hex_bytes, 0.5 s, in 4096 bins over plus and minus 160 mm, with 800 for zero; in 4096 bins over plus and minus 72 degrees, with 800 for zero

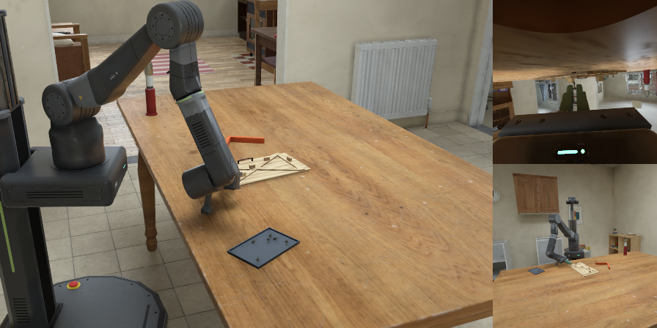R -39 623 1374, 32 33 88, -94 0 34, 6. Base. Camera 1420, 0 39 92, 100 0 0

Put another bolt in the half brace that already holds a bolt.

84F812836800800800FF9800800800
